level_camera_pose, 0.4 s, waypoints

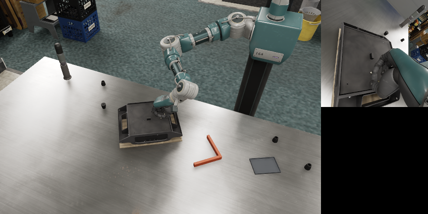R 9 920 845, 0 100 0, -93 0 37, 0, tips 18 39 106, 19 51 108, 7 44 64, -10 42 58, -21 41 52. Base. Camera 1010, 0 71 70, 100 -1 0
R502730461500600500407500537000t500500500i500500500m500500500r500500500l500500500 B500500500

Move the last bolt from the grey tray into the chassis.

R507734464500600500407500536000t501504498i501497498r500499500
